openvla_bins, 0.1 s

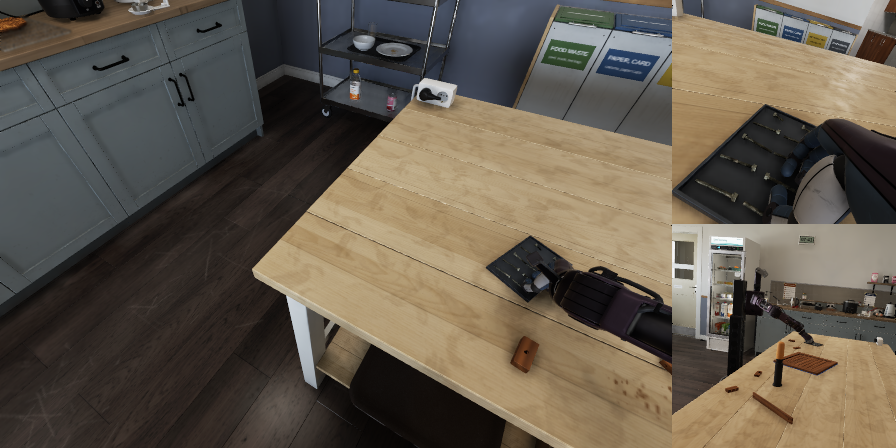R 380 111 636, -24 35 91, 81 -45 38, 4, tips 15 27 90, 15 51 92, 5 37 62, -8 34 55, -18 33 50. Base. Head 16 47. Camera 1303, 0 -68 -73

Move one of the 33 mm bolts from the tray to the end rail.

128 128 128 128 128 128 0 128 128 128 128 128 128 128 128 128 128 128 128 128 128 128 128 128 128 128 128
